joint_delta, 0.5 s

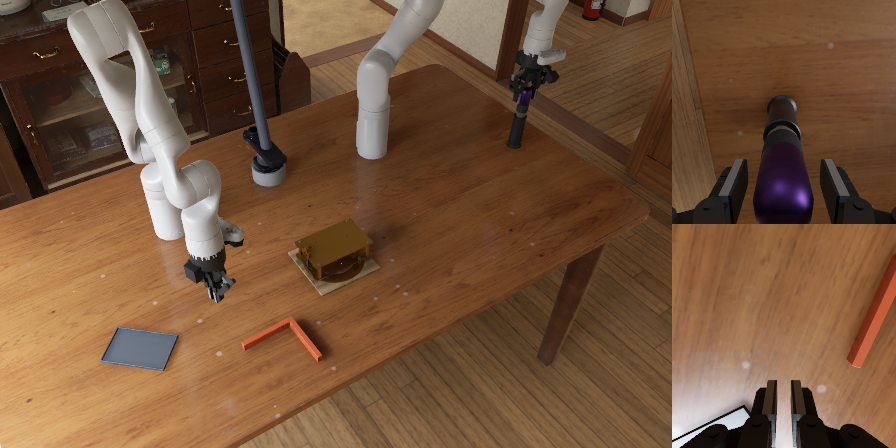R joints -21 26 -23 116 15 41 99, 430 -353 122, 1 0 -100, 94 34 1, 10. L joints -38 30 37 97 -21 61 86, 270 729 183, 0 -1 -100, -7 -100 1, 53. Camera 1343 -610 1194, -61 39 -69, 53 85 0

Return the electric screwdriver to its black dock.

L509453513429539605466503
